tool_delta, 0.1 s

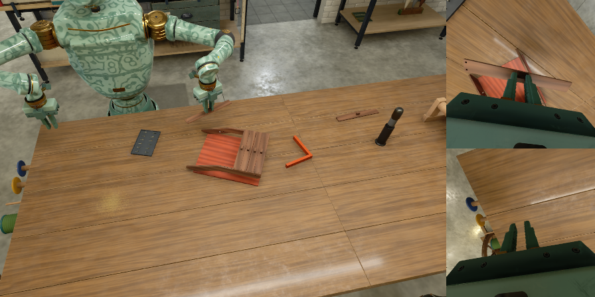R -695 906 881, 1 100 -1, 99 0 17, 17. L -60 899 976, 0 100 0, 82 0 57, 17. Base. Camera 1068, 0 77 64, 100 0 0

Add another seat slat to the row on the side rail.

R500500500 L485487500501500459483 B500500500
